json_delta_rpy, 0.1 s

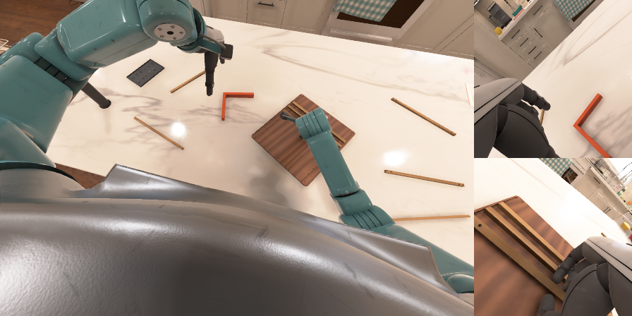R 512 -175 7, 6 -4 -100, 82 -56 7, 10, tips 18 29 107, 18 64 108, 6 43 74. L 471 159 233, 0 0 -100, -100 0 0, 72, tips 15 12 123, 15 -105 124, 6 -44 74. Base. Head 15 69. Camera 133 14 548, 35 9 -93, 25 -97 0

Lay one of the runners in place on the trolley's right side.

{"left": {"grip": 0.74}}
